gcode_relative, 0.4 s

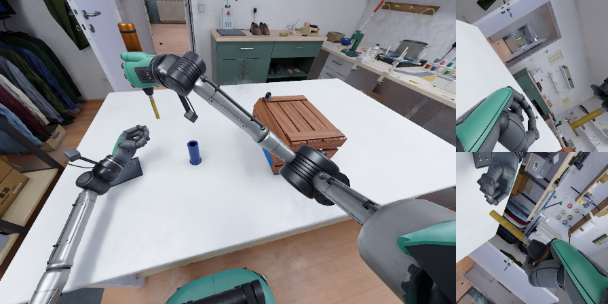R 667 86 1072, 99 3 -12, -4 99 -15, 0, tips 35 64 102, 20 38 67, 5 37 67, -9 33 62, -22 32 59. L 623 132 892, 26 -95 20, -96 -26 0, 0, tips 18 -40 106, 19 -52 108, 7 -45 65, -10 -42 57, -22 -41 52. Base. Head -14 37. Camera 163 -20 1243, 65 -19 -74, -23 -97 4

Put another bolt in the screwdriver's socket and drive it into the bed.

T1 G91 G1 X13.4 Y41.5 Z-28.4 A0.0 B0.0 C-1.1 S0.0
